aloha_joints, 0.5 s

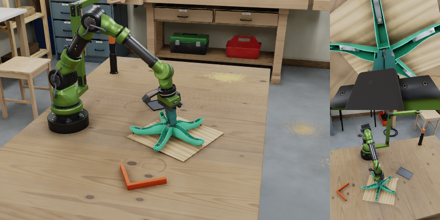R joints 17 31 19 103 -16 49 -59, 448 10 69, 11 13 -99, 73 -68 -1, 6. Camera 788 -1380 809, -23 87 -44, 97 25 -1
[0.301, 0.539, 0.328, 1.791, -0.273, 0.853, -1.035, 0.06]

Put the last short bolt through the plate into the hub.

[0.300, 0.544, 0.327, 1.792, -0.272, 0.847, -1.033, 0.00]
